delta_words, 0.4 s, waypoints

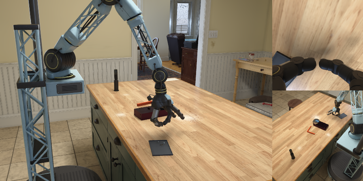R 147 541 1271, 9 100 -3, 77 -5 64, 5, tips 0 -15 158, 30 122 160, 0 13 160, -30 124 157. Camera 1362, 0 26 96, 100 0 0

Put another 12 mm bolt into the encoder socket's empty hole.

R left 6 down 11 near 50 ccw 31 tipleft 3 open 1t500500500i500503497m500501500r500500500
